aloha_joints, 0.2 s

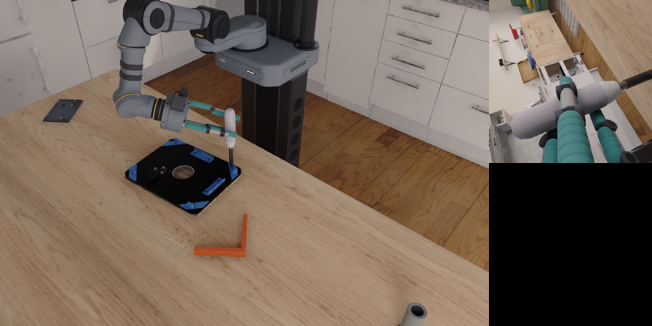R joints 7 -15 59 103 24 102 -136, 402 250 935, -62 74 -27, 53 14 -83, 45. Torso joints 731. Base. Camera 1132 963 1651, -57 -52 -64, -67 74 0
[0.122, -0.258, 1.034, 1.789, 0.413, 1.774, -2.374, 0.35, 0.731, 0.000, 0.000, 0.000]

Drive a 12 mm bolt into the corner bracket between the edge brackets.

[0.123, -0.257, 1.039, 1.793, 0.417, 1.767, -2.379, 0.24, 0.731, 0.000, 0.000, 0.000]
